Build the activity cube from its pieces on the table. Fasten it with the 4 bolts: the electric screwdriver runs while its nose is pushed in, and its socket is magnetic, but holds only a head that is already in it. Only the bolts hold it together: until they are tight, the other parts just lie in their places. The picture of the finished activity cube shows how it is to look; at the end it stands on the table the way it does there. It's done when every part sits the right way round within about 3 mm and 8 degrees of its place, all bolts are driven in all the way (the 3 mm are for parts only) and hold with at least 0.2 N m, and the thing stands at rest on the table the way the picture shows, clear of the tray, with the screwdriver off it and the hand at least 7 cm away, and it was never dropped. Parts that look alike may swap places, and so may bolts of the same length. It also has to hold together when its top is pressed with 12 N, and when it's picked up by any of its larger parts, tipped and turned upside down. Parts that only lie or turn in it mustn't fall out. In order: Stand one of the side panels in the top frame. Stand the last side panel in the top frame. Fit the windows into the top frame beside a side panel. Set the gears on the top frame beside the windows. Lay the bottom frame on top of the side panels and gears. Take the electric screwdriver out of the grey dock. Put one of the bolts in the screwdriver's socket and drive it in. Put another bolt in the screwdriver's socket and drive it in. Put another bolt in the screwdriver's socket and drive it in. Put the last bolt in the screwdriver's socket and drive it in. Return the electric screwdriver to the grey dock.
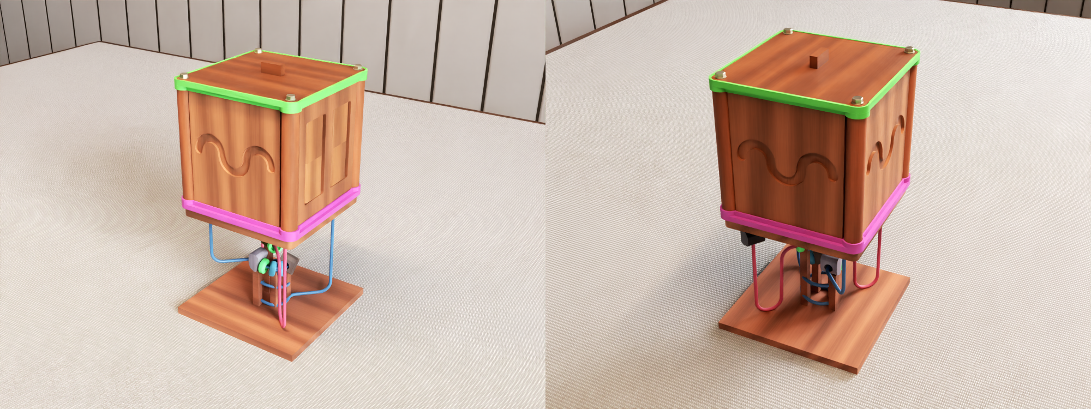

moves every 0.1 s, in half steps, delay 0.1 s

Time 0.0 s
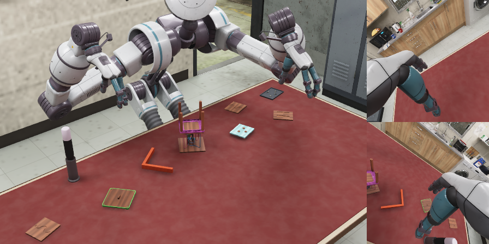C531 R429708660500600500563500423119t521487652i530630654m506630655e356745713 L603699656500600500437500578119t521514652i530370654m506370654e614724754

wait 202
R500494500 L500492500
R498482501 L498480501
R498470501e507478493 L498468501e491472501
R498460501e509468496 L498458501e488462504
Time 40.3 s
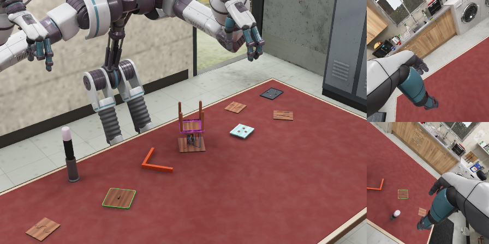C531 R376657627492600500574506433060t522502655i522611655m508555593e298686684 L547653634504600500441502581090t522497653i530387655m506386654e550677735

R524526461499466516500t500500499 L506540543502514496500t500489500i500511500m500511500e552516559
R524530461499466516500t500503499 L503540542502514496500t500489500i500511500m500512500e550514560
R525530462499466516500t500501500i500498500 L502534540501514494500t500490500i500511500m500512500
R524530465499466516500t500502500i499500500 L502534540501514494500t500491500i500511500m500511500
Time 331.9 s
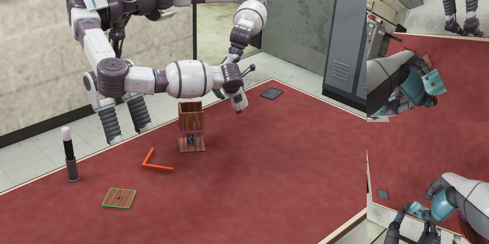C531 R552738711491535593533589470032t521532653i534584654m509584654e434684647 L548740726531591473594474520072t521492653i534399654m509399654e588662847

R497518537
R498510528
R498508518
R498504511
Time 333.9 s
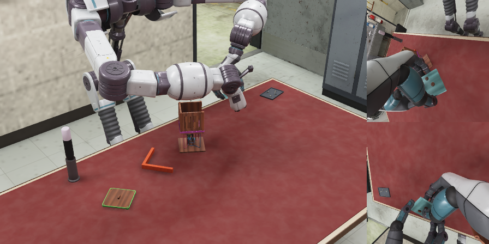C531 R551741719492534594533590470019t521535653i534575654m509573654e434687648 L548740726531591473594474520072t521492653i534399654m509399654e588662847

Ri500496500m500496500
Ri500496500m500501500
Ri500496500m500501500
Ri500496500
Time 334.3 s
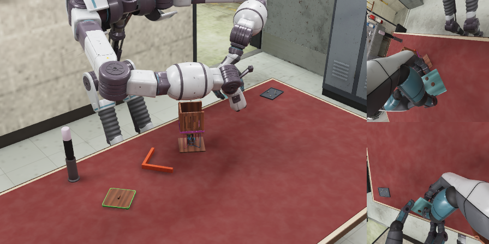C531 R551741719492534594533590470016t521535653i534571654m509570654e434687648 L548740726531591473594474520072t521492653i534399654m509399654e588662847

Rt501506499i499499499m500497499
Rt502516496i498494497m499492497
Rt503525493i497490496m499489495
Rt502525492i497488496m499489495
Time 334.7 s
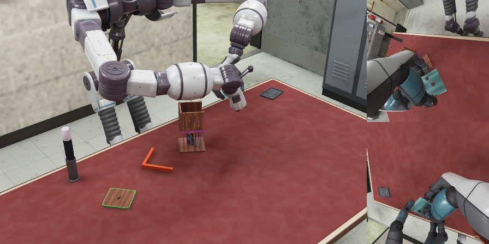C531 R551741719492534594533590470013t521537653i534570654m509570654e434687648 L548740726531591473594473520072t521492653i534399654m509399654e588662847

Rm499488494
Ri498487495
hold
Lm500507500
Rm499488495
Ri497488495
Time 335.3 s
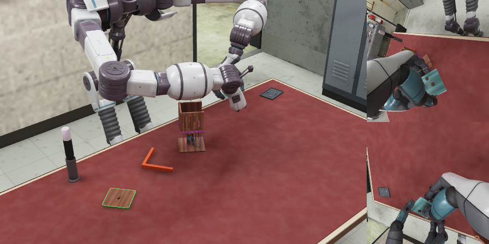C531 R551741719492534594533590470011t521538653i534569654m509569654e434687648 L548740726531591473594474520072t521492653i534399654m509399655e588662847

hold
hold
Rm499488494
hold
hold
Rt502524492
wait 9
Rm498487493
hold
Ri499489496m499487494
hold
hold
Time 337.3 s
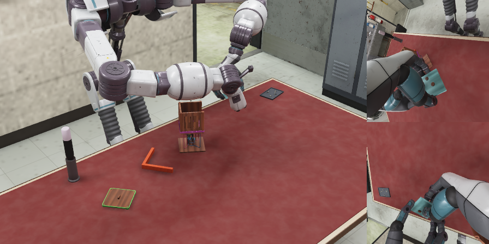C531 R551741719492534594533590470011t521538653i534569654m509569654e434687648 L548740726531591473594474520072t521492653i534399654m509399655e588662847

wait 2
Rm498487493 Lm499507498
Lt501487500i499506500m499506499
Lt500495500i500502500m500502500
Lt500501500i500499500m501500500
Lm501499500
